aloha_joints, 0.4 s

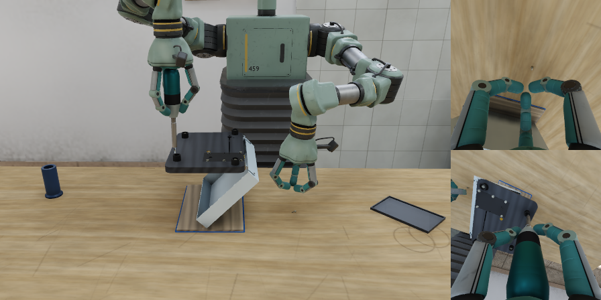R joints 114 27 -110 62 -104 114 -90, 609 -236 296, -1 1 -100, -11 -99 -1, 23, tips 0 -17 146, 21 10 146, -14 10 146. L joints 77 15 -81 74 -132 109 69, 553 41 68, -8 -9 -99, 68 72 -12, 11, tips 0 14 133, 11 -6 132, -11 -7 133. Torso joints 316. Base. Camera 1416 -90 515, -93 -4 -37, -4 100 -1
[1.347, 0.259, -1.416, 1.286, -2.309, 1.910, 1.210, 0.07, 0.000, 0.014, 0.133, 0.011, -0.006, 0.132, -0.011, -0.007, 0.133, 1.993, 0.472, -1.919, 1.075, -1.817, 1.986, -1.576, 0.16, 0.000, -0.017, 0.146, 0.021, 0.010, 0.146, -0.014, 0.010, 0.146, 0.316, 0.000, 0.000, 0.000]

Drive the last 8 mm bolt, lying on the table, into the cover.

[1.322, 0.222, -1.499, 1.279, -2.384, 1.823, 1.129, 0.08, 0.000, 0.013, 0.133, 0.012, -0.007, 0.132, -0.012, -0.007, 0.133, 1.994, 0.473, -1.919, 1.077, -1.817, 1.986, -1.575, 0.06, 0.000, 0.009, 0.131, -0.013, -0.008, 0.122, 0.016, -0.007, 0.122, 0.316, 0.000, 0.000, 0.000]
